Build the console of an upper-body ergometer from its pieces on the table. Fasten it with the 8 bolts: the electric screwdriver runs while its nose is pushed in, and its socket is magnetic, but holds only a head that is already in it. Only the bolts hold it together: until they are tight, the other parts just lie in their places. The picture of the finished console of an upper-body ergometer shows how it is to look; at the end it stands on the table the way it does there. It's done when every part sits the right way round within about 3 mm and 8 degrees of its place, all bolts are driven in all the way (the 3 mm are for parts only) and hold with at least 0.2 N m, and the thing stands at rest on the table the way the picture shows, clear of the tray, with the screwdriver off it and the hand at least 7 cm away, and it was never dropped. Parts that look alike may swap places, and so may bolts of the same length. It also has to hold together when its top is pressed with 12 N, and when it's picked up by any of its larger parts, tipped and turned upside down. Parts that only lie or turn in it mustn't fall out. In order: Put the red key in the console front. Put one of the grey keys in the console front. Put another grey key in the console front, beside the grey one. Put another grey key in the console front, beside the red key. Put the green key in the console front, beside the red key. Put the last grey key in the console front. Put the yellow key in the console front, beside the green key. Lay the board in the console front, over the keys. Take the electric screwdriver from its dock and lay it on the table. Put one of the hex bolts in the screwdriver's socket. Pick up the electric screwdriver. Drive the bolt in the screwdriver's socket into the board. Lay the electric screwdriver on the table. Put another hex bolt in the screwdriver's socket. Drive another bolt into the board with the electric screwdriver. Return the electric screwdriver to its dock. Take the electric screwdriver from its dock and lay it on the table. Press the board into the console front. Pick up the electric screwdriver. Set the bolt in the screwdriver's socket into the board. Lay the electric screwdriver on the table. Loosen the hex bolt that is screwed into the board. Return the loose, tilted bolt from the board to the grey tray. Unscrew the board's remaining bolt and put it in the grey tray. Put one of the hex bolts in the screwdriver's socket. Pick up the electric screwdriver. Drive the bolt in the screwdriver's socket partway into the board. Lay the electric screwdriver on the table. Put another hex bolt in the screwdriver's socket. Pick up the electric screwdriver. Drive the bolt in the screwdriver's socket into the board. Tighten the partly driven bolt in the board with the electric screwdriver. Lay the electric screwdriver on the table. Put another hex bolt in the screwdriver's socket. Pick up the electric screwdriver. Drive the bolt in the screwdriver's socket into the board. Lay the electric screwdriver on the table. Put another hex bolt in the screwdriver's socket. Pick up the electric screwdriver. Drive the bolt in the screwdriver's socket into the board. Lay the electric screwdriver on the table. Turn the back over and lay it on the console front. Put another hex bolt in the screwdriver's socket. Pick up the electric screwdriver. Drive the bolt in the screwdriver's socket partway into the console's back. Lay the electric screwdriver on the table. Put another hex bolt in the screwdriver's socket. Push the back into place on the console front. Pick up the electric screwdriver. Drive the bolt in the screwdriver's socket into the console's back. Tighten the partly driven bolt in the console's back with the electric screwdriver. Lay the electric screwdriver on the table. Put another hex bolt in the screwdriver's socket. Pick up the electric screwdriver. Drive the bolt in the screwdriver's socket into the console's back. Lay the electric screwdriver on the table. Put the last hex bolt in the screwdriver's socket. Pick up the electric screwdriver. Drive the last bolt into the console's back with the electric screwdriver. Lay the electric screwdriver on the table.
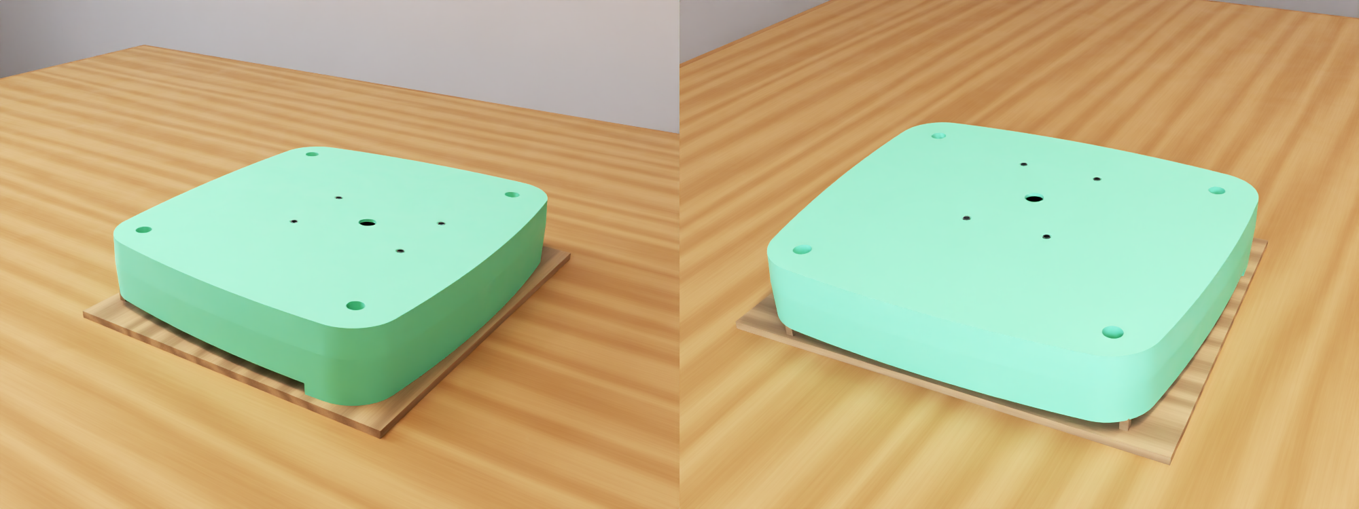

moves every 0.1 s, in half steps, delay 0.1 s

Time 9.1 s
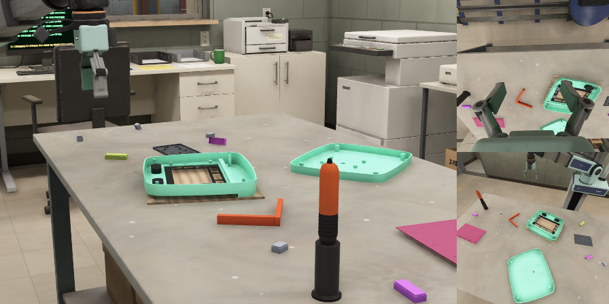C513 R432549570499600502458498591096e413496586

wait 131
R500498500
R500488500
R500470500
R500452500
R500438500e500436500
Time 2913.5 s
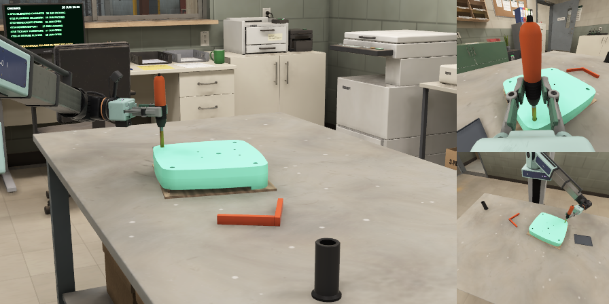C513 R453576692595498470470498405029e392569686

R500506500
hold
hold
R500504500
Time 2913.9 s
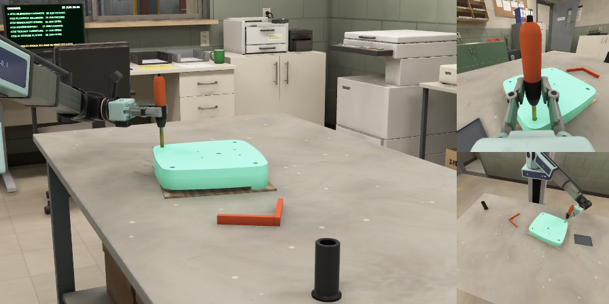C513 R453576692595498470470498405029e392569686

hold
hold
hold
R500506500
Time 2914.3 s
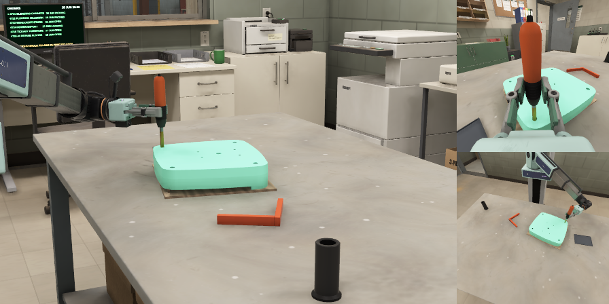C513 R453576692595498470470498405029e392569686

hold
hold
hold
hold
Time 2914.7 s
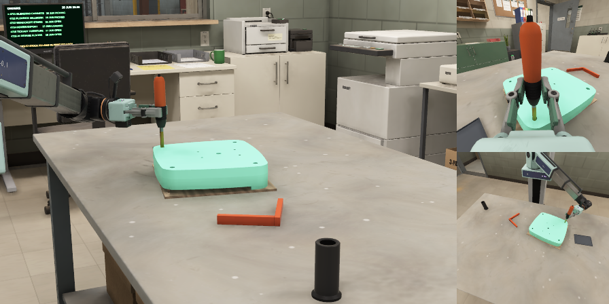C513 R453576692595498470470498405029e392570686

hold
hold
hold
hold
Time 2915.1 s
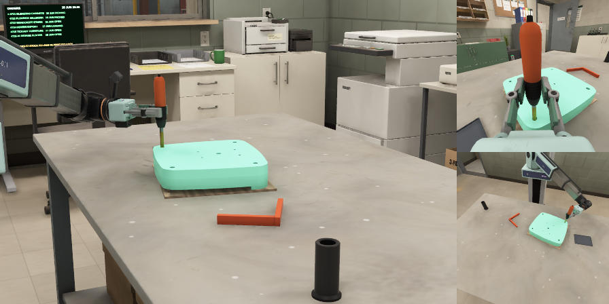C513 R453576692595498470470498405029e392570686

hold
hold
R500506500
hold
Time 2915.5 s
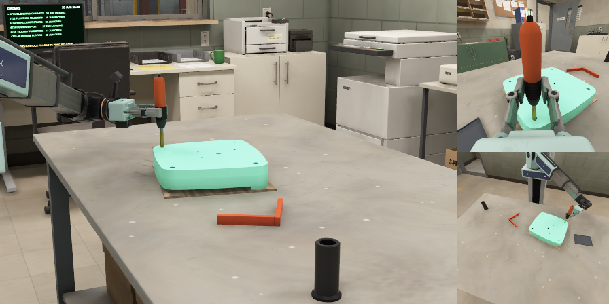C513 R453576692595498470470498405029e392570686

hold
hold
hold
hold
